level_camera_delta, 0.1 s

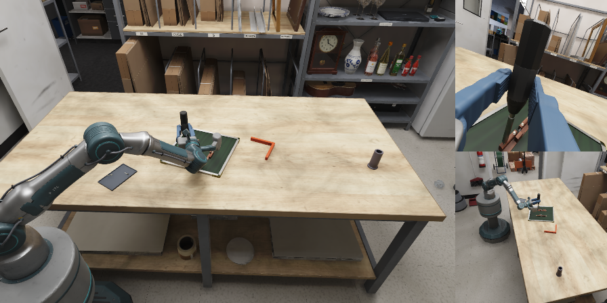R -179 768 1117, -22 -2 98, 98 1 22, 32. Base. Camera 926, 1 63 77, 100 -1 0

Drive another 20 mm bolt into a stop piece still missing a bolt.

R500502500500500500468 B500500500
